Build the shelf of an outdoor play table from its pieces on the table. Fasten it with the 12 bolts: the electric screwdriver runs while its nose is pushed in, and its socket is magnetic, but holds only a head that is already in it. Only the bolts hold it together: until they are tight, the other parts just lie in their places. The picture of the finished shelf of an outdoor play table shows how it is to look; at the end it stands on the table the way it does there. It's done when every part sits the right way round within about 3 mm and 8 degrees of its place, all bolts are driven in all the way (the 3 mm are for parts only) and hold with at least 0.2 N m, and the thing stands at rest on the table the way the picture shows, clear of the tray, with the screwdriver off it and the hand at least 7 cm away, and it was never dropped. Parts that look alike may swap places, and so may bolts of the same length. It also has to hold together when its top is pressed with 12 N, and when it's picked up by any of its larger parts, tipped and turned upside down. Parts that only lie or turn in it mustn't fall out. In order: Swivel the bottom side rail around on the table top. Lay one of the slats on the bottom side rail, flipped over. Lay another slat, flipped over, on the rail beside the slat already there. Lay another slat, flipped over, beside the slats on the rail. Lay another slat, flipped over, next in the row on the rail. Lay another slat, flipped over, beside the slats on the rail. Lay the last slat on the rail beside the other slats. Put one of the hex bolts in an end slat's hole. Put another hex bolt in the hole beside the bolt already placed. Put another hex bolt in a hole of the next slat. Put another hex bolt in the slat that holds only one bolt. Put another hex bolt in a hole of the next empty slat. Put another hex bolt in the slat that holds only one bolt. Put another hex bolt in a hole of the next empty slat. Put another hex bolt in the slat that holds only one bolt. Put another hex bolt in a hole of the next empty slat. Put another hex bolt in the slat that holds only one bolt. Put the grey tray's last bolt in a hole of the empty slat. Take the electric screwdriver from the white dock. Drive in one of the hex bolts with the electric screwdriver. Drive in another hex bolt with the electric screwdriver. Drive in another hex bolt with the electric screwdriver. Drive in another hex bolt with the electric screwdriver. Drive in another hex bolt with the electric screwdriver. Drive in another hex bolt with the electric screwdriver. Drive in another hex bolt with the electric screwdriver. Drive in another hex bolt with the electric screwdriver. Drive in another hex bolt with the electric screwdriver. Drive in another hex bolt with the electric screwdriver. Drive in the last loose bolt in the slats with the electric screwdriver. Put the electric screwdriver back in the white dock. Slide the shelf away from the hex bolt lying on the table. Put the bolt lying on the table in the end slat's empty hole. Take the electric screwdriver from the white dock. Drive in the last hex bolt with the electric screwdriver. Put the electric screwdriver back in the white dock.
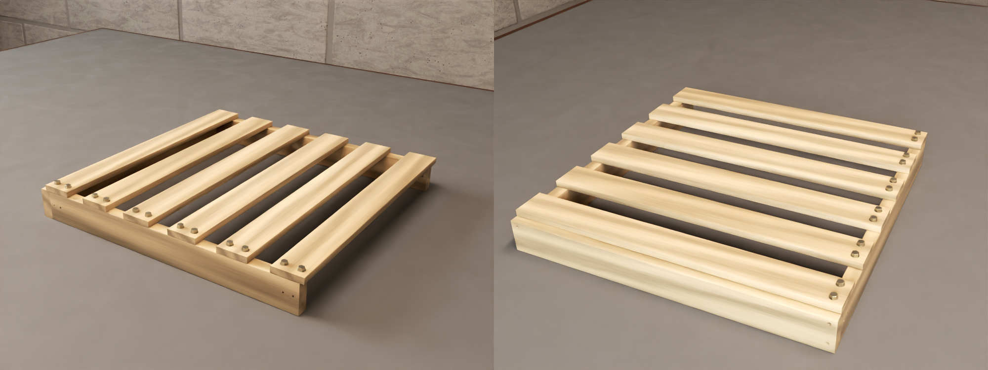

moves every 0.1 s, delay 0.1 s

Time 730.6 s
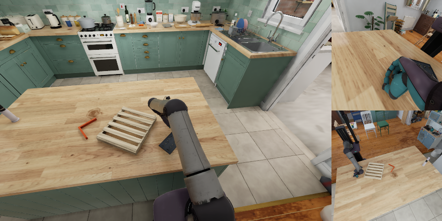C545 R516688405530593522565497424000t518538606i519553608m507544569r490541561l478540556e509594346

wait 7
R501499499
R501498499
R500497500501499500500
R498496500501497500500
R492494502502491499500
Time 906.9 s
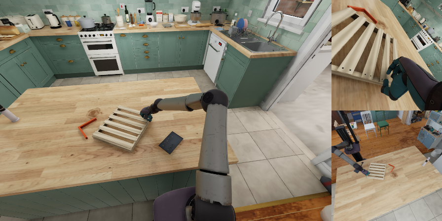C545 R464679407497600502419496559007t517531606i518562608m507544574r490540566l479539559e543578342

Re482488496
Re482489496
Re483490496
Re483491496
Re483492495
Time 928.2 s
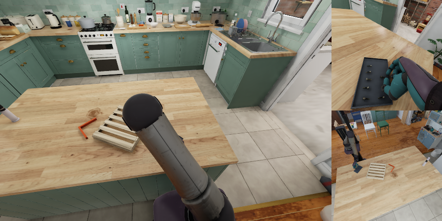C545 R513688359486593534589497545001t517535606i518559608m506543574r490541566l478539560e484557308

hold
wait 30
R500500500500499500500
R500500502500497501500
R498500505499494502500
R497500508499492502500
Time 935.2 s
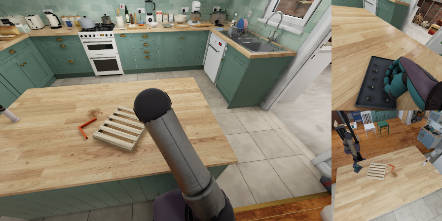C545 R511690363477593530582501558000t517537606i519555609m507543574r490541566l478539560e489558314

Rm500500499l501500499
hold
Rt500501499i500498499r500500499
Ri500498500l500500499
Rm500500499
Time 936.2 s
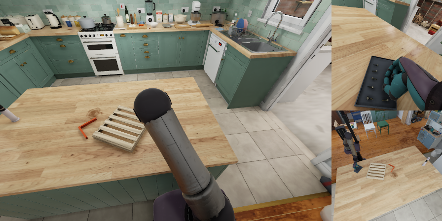C545 R511690363477593530582501558000t517536606i519553608m507543572r490541564l479539558e489558314

R501496499t501502499m500500498l500501498
R501494499
R500492500
R500491500r499500499
R501492500
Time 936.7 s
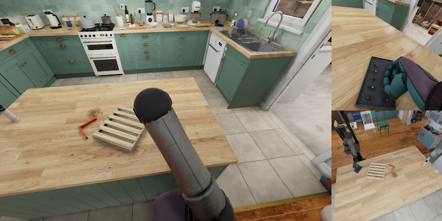C545 R511688363477593530581501558000t517536606i520553608m507543570r490541562l479540556e490555311

hold
R501498499
hold
hold
hold
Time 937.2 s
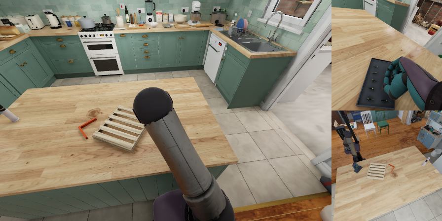C545 R511687363477593530582501558000t518536606i520553608m507543570r490540562l479540556e490555311

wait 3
R501501499
R501504499
R501507499
R501508500
R501507499
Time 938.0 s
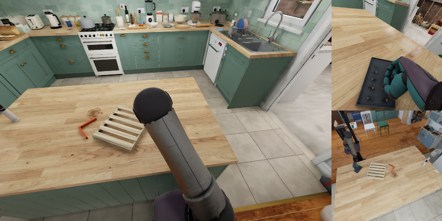C545 R511688363477593529582501558000t518537606i520553608m507543570r490540562l479540556e489556313

hold
hold
Rt500501500i500499500
Rt500498500i500502500
Rt500496501i500504500
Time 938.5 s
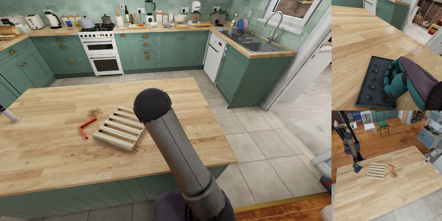C545 R511690363477593530582501558000t518536607i520553608m507543570r490540562l479540556e489557313

Rt500496500i500505500
Rt500499500i499505500m500500502r500500502l500500502
Rt500501500i499503500m500500503
R501498500t500502500m500500503
R502497499m500500502r500500502l500500501
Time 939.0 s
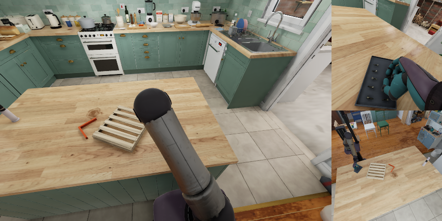C545 R511690363477593530582501558002t517534607i519559608m507543572r490540564l478540558e489557313

R503495497
R505494494r500500502
R507495491m500501501l501499501
R508496490
R507498491
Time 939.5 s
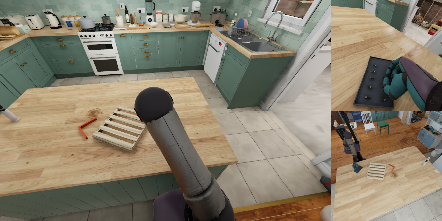C545 R512688361477593530582501558001t518535607i519560608m507543574r490540566l479540559e491555312

R505498493
R503499496
hold
hold
hold
hold
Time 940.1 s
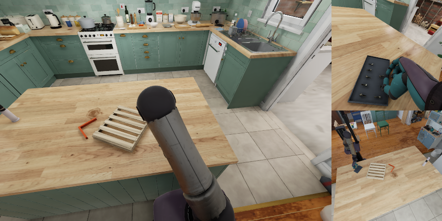C545 R514688359477593530582501558002t518535607i519560608m507544574r490540566l479539559e492555312

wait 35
R501498500500498500500
R501497500500495500500
R502495501501489500500
R503495502501482499500
R504496505502474499500
R504498505502469499500
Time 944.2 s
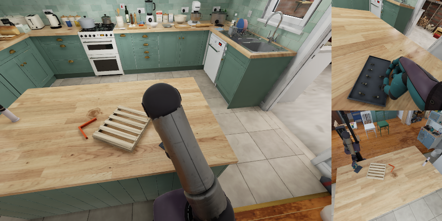C545 R514686360474593526572500570002t518535607i519560608m507544574r490540566l479539559e500553316

R503501504502469499500
R503503503502473500500
R502504502502481500500
R501503501501489500500
R500501500501495500500
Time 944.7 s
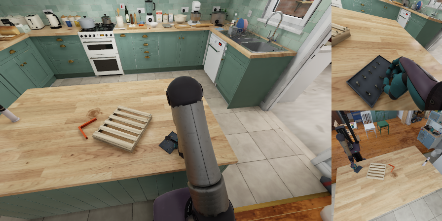C545 R515687361467593517539497592002t518535607i519560608m507544574r490540566l479539559e513555324

hold
R501500499
hold
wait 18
R500499500
R498499501
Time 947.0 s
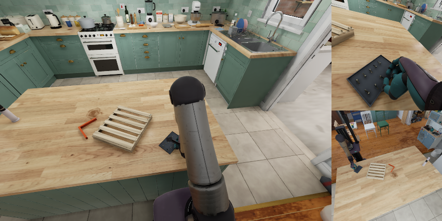C545 R515688361467593517537497593002t518535607i519560608m507544574r490540566l479539559e513555324

R495500502
R492501503
R490502503
R490503503
R493504502
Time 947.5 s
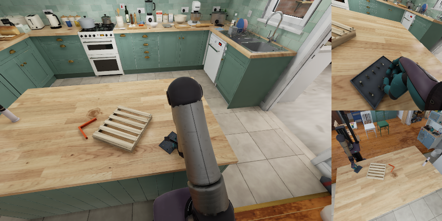C545 R512688363467593517537496593002t518535607i519560608m507544574r490540566l479539559e511556324

R496505501
R499505500e495505503
hold
hold
R501500499
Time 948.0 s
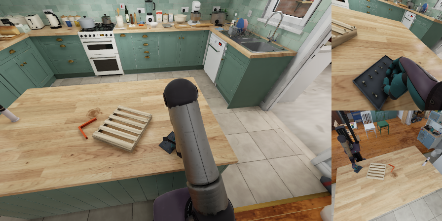C545 R510690363467593517537497593002t518535607i519560608m507544574r490540566l479539559e509557325

hold
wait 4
R501498499
R501496499
R501494499
R501494500
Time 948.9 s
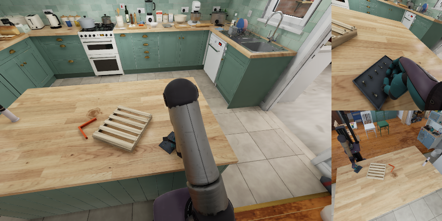C545 R510689363467593517537497593002t518535607i519560608m507544574r490540566l479539559e509557324

R501495500
hold
hold
hold
R500499499
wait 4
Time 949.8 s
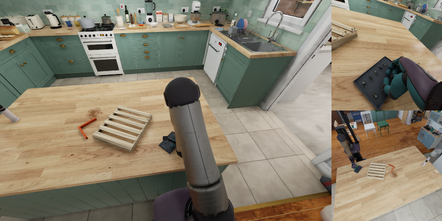C545 R510688363467593517537497593002t518535607i519560608m507544574r490540566l479539559e509555323

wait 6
R501499499
R502498499
R503496499
R505494498
R507494497
R510496496
R510499496
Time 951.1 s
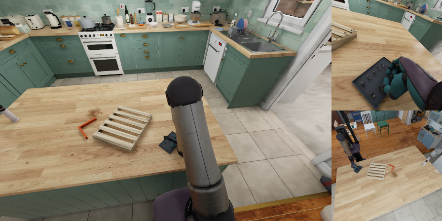C545 R512686363467593517537496593002t518535607i519560608m507544574r490540566l479539559e511554322

R509502496
R507503497
R505503497
R503502498
R501501499
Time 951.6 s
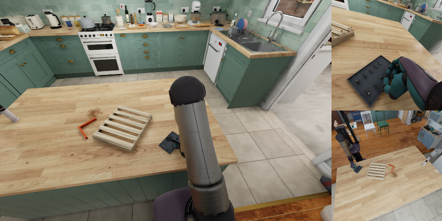C545 R515687361467593517537497593002t518535607i519560608m507544574r490540566l479539559e513555324

hold
hold
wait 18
R499499500
R497500501
R494500502
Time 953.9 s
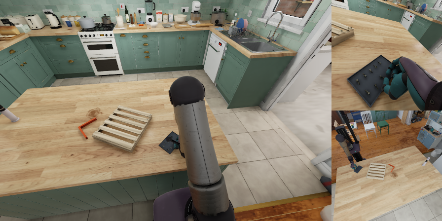C545 R514687362467593517537496593002t518535607i519560608m507544574r490540566l479539559e513555324

R491501503
R490502503499499501500
R491504502
R494505501
R497505500
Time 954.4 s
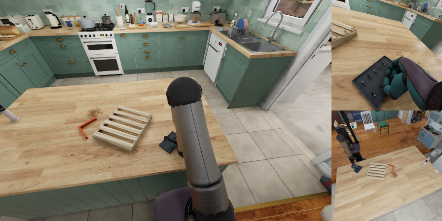C545 R510689363466593515536498593002t518535607i519560608m507544574r490540566l479539559e511556324

R500504500
hold
R501501499
hold
hold
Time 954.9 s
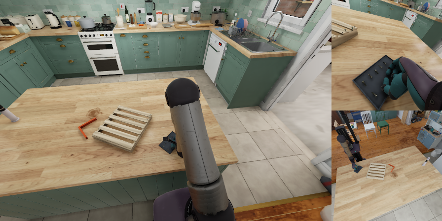C545 R510690363466593516536498593002t518535607i519560608m507544574r490540566l479539559e510557325

hold
hold
Rt500499500
hold
hold
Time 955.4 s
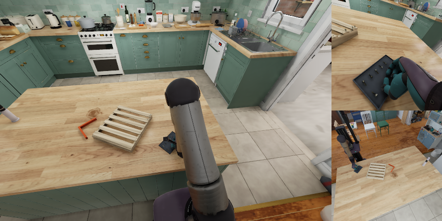C545 R510690363466593515536498593002t518535606i519560608m507544574r490540566l479539559e510557325

hold
hold
hold
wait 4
Rt500504500i500495500
hold
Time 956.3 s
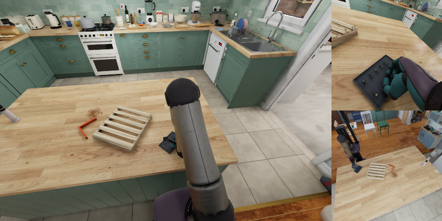C545 R510690363466593515536498593002t518535606i519560608m507544574r490540566l479539559e510557325

Rt500504500i500495500
hold
Rt500497499i500499499m500500499
Rr500500499
Rt500499499i500498499m500500498r500500498l500500499
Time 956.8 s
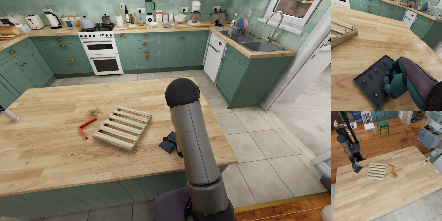C545 R510690363466593515536498593000t518538606i519555608m507544574r490540566l479539559e510557325

Rt500501500
hold
hold
hold
hold
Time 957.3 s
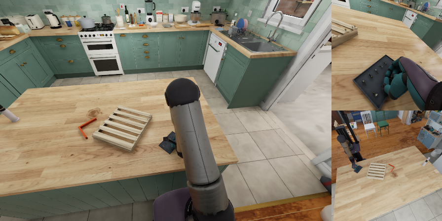C545 R510690363466593515536498593000t518537606i519553608m507544572r490540564l479539558e510557325

hold
hold
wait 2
Rt500499500i500503500m499500501r500500501
Rt500498500i500505500m499500502l500500501
Rt500498501i499506501r500500502
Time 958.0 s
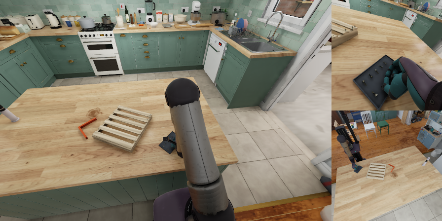C545 R510690363466593515536498593000t518537606i519554607m506544573r490540565l479539558e510557325

Rr500500501
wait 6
Rt499499500
hold
hold
Rt500499500
hold
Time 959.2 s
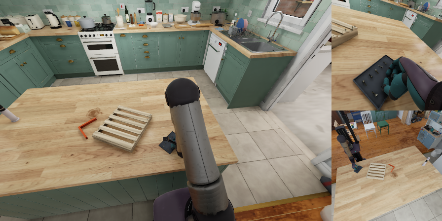C545 R510690363466593515536498593002t517535606i518559608m506544574r490540566l478539559e510557325

hold
hold
Rt500501500
hold
hold
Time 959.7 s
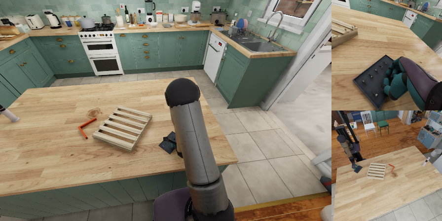C545 R510690363466593515536498593002t517535606i518559608m506544574r490540566l478539559e510557325

hold
hold
hold
hold
hold
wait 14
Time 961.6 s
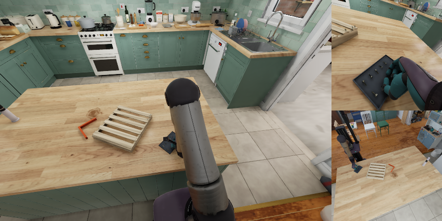C545 R510690363466593515536498593001t517535606i518559608m506544574r490540566l478539559e510557325

hold
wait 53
R501498499
R501497499500500499500
R503494499498500495500
R504490498497500490500
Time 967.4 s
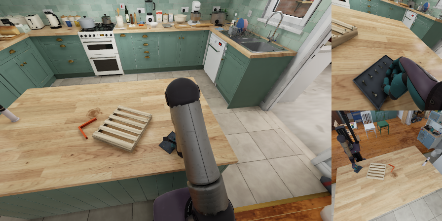C545 R510690363468593515536498593001t517535606i518559608m506544574r490540566l478539559e509556324

R507487497495499484500
R508487496494499479500
R508490496493499479500
R506494496494500481500
R505497497496500487500
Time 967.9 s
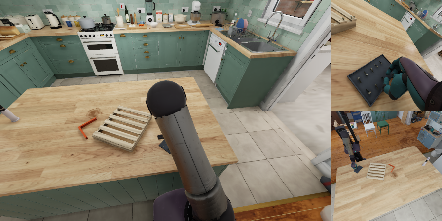C545 R514685361491599506534497594001t517535606i518559608m506544574r490540566l478539559e498551313

R503499499498500492500
R502500499
hold
hold
hold
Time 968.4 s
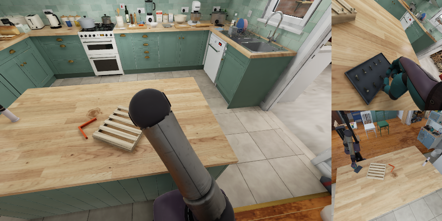C545 R515685361501600503534497594001t517535606i518559608m506544574r490540566l478539559e488553307

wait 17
R501501500
R500503500
R498506500500501500500
R497508500
R497508500500501500500
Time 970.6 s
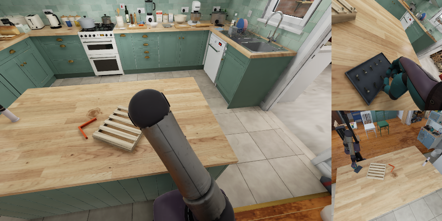C545 R515687361501600503534497594001t517535606i518559608m506544574r490540566l478539559e487555308

R499508500500501500500
R500506500
R501505500
hold
R501501499
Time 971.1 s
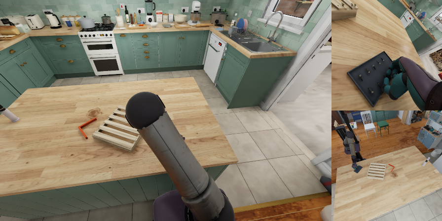C545 R514690361501600503535497594001t517535606i518559608m506544574r490540566l478539559e485557309

hold
R501500499
hold
hold
Ri500500499
hold
Rt500504500i500495500
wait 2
Rt500502500i501495499
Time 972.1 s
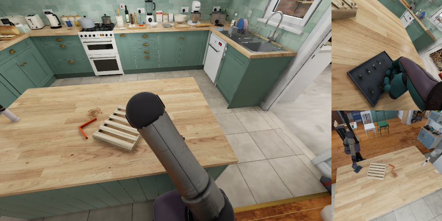C545 R514690361501600503535497594000t517538606i519555608m506544574r490540566l478539559e485558310

Rt500503500
hold
Rt500500499i500499499
Rt500501498i500497498m500500498r500500498l501500499
Rm500500497r500500497l501500497
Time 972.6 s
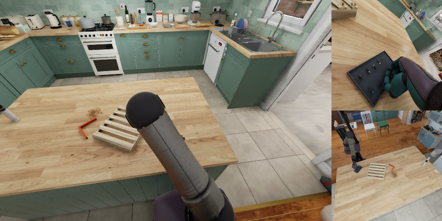C545 R514690361501600503535497594000t517539606i519553608m506544574r490540566l478539559e485558310

Rt501503499m500500497
Rm500500497r500500497l500500498
Rm500500497l500501498
Rm500500497r500501498
Rr500501498
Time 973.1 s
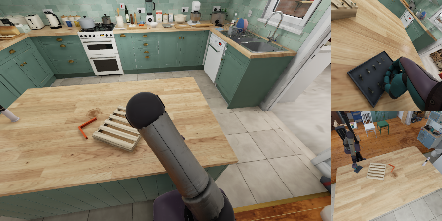C545 R514690361501600503535497594000t518539606i519552608m506544569r490540562l479540556e485557310

R501499499l500500499
R501497499r500501499
R501495500
R501492500
R500490499
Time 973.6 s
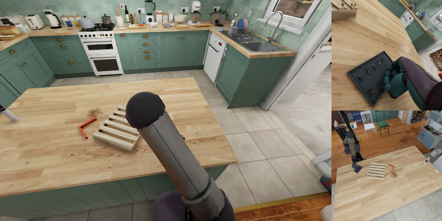C545 R514689361501600503535497593000t518539606i519552608m506544568r490541560l478540554e485557309

R500492499
hold
hold
hold
R501499499
hold
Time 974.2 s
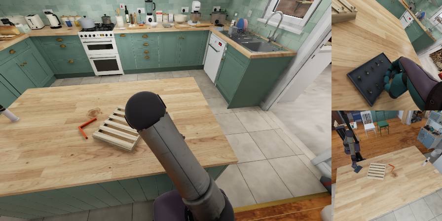C545 R514687361501600503535497594000t518539606i519552608m506544568r490541560l478540554e486555307

hold
R501498500t500502498
R501497502500501500500
R501495507500504500500
R502494516500509500500
R502493528500515500500
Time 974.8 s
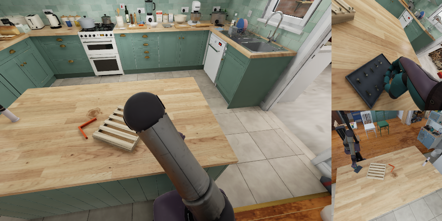C545 R514686363501600503538497592000t518539606i519552608m506544568r490541560l478540554e485555306

R502495541500521500500
R501496551500526500500
R501499558500529500500e434585490
R500500559501529500500
R501503555501527499500
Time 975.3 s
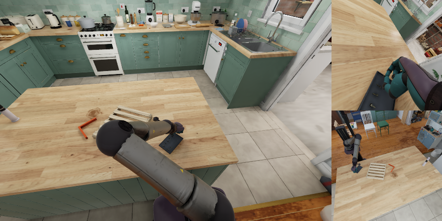C545 R515685386502600502571497570000t518539606i519552607m506544568r490541560l478540554e460583302

R501505546501524499500
R501508536500520499500
R501509526500515500500
R502509517500509500500
R502509509501505500500
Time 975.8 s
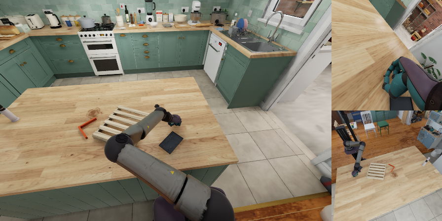C545 R515687401503600501588496548000t518539606i519552607m506544568r490541560l478540554e457603309

R501508504
R501506501500501501500
hold
R501502499
hold
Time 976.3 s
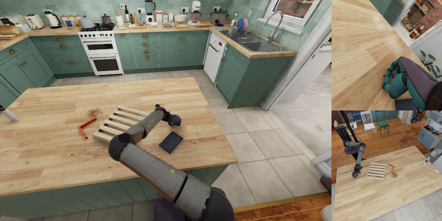C545 R516690403503600501589497545000t518539606i519552607m506544568r490541560l478540554e458607312

Rt500501500i500499500
Rt500501500i500499500
Rt500498500i500502500
Rt500496500i499504500
Rt500496500i499504500
